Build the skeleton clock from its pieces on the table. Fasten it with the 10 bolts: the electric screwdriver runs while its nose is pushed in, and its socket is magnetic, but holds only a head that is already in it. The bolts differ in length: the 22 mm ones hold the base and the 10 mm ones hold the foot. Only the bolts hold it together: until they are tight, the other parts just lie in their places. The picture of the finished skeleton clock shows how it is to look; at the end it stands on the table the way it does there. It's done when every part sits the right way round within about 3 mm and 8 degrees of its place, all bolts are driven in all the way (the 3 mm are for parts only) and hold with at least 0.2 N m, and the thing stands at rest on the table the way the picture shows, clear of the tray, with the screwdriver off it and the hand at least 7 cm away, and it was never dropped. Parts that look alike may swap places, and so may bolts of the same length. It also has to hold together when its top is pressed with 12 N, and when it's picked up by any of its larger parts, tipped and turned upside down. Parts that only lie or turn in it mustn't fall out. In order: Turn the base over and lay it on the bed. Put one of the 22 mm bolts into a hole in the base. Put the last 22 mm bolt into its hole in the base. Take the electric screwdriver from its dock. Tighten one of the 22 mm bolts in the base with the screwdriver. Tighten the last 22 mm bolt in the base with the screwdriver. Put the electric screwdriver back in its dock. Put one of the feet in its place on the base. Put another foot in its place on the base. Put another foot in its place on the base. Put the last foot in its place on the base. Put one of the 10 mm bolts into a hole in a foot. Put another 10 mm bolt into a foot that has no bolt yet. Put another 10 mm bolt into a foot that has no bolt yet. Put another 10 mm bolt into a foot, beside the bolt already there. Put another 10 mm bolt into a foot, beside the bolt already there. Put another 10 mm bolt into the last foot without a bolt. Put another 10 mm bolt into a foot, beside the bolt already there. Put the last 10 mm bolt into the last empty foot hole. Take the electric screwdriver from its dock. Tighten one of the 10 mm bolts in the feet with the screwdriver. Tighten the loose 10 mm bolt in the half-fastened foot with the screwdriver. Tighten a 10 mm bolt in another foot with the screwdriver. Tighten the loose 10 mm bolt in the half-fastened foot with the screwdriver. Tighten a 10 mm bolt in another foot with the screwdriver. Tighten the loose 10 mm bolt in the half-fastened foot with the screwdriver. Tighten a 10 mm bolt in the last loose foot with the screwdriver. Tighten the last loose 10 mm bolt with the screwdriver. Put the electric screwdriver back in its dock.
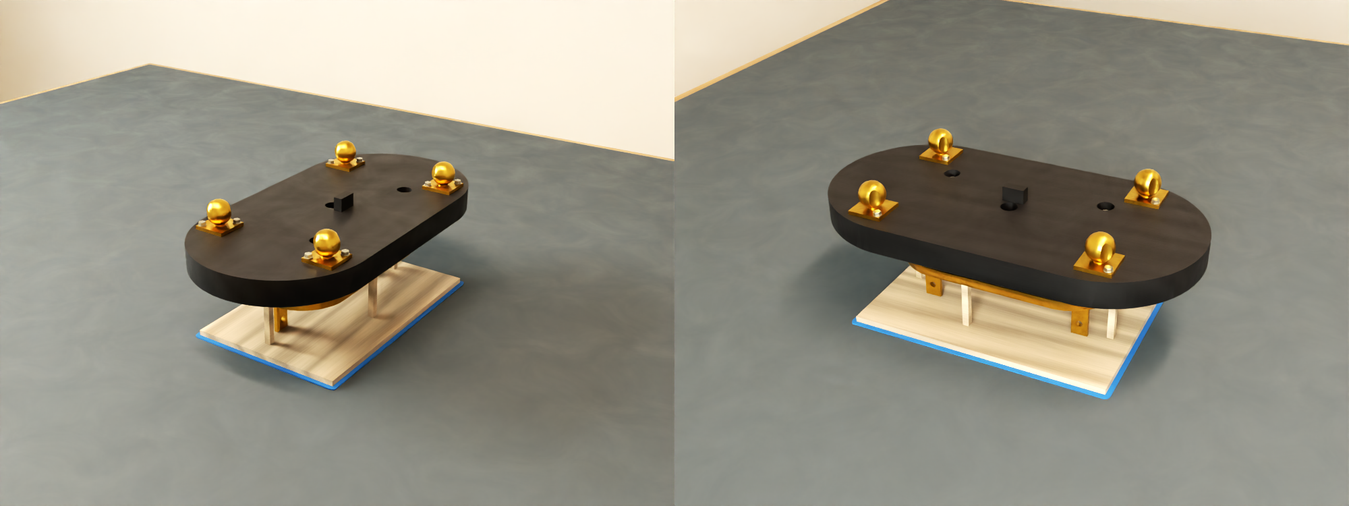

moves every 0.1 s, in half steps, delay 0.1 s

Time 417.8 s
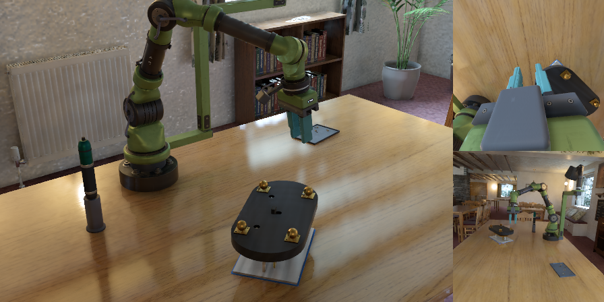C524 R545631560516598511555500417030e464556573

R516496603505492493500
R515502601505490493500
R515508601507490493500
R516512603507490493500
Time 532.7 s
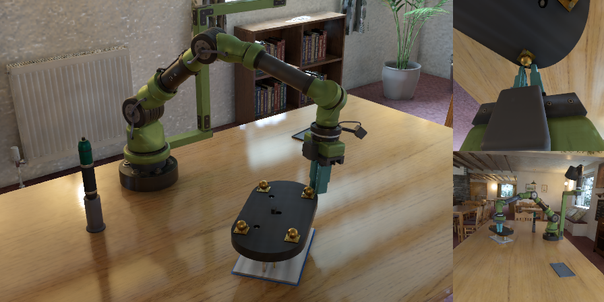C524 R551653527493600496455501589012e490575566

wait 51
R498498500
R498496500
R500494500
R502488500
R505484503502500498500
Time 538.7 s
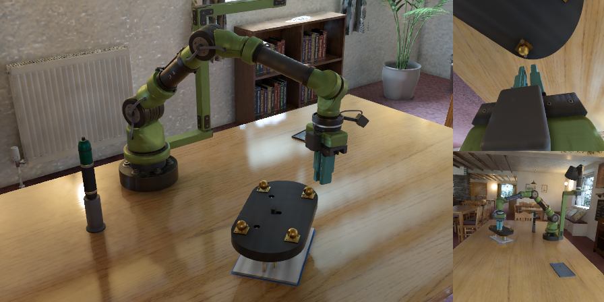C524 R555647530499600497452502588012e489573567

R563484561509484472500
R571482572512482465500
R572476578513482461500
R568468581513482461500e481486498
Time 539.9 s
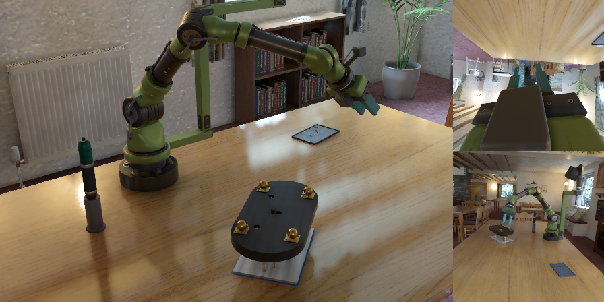C524 R593621583565567535436523574030e481566569

R533438587525498471500
R531436588525500473500e502512481
R526438591528504474500
R521442590530508478500
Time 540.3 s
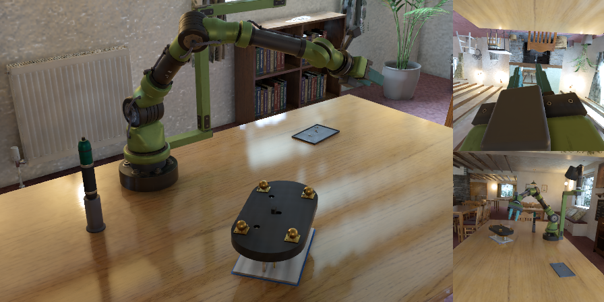C524 R600607603577544546441523577030e480566566

R516450593533510481500
R512462593536516487500
R505478591536522495500
R495494589535526501500
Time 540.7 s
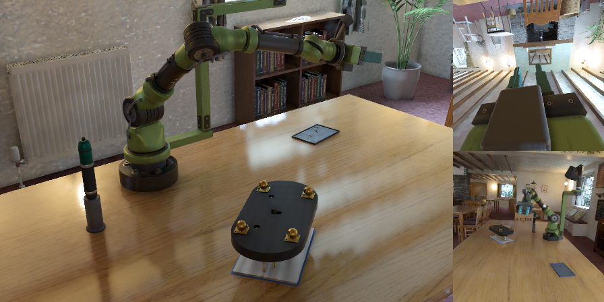C524 R603598623586522546452507587030e484572563

R483516583530530508500e538522519
R476538576526532517500
R466558568519532523500
R460572557511532526500
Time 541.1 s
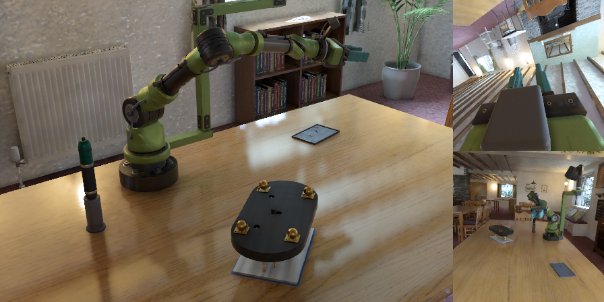C524 R599603641593522530473483595030e492576567

R458580549506530529500
R460586544502526532500
R459590540498522533500e525508558
R456592537497522535500
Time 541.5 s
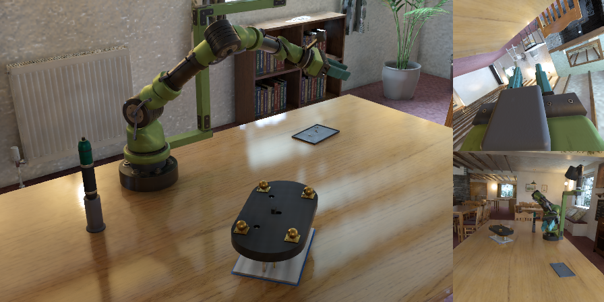C524 R590621652590541512498476597030e497574581

R456598535495520536500
R458600535493518536500e533532557
R461600532493518536500
R461600532493516536500
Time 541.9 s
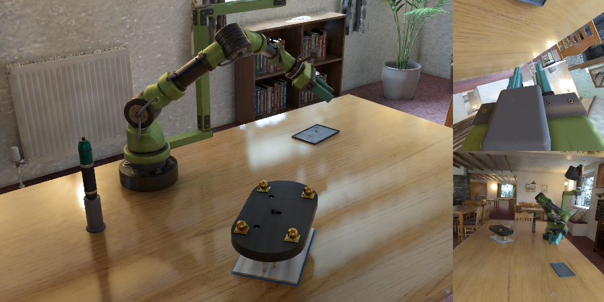C524 R581642660577564497518482597030e503579594

R461596532493514536500e531550553
R463590531492512534500
R470578526493510530500e524556540
R477562519494506523500e523558524
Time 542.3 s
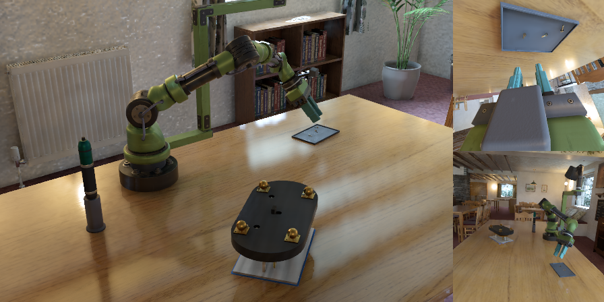C524 R573663667557581486532495595030e510590606

R486542513497504515500e519548513
R491526508500504508500
R496512503499502504500
hold
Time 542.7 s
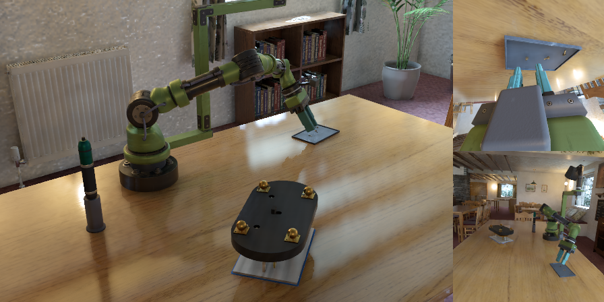C524 R570672669547586482535500594030e513600610

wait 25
R500500500500500500481
hold
hold
hold
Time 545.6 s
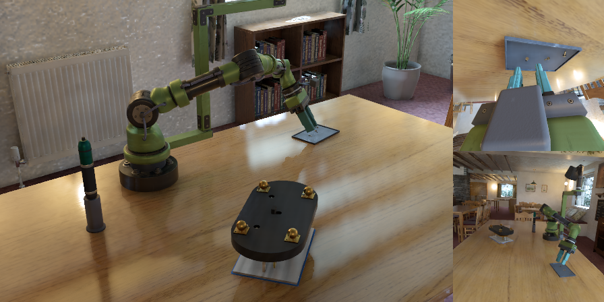C524 R570672669547586482535501594028e513600611

hold
hold
hold
R500504500500498500500
R502510502500496500500
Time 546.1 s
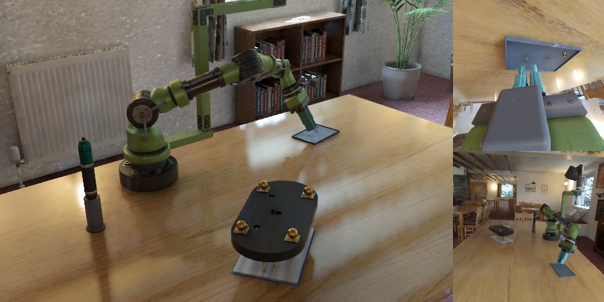C524 R570672669547586482535501594011e513600611

R502516502500494500500
R500518502500494500500e507516493
R500516500
R500512500
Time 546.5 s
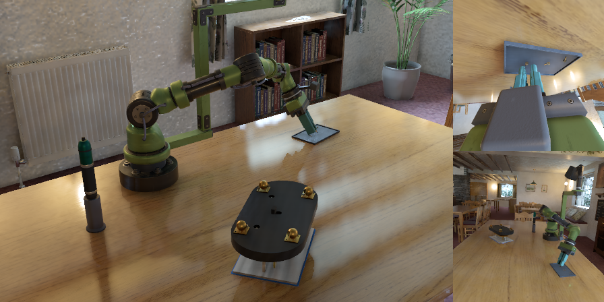C524 R570675669548586484531501595011e514602610

R502508500
R500504500
R500502500
R500502500500498500489
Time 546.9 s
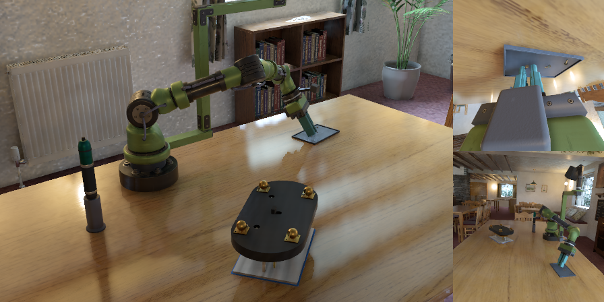C524 R570676669548586484531501595011e515603610

hold
hold
hold
hold
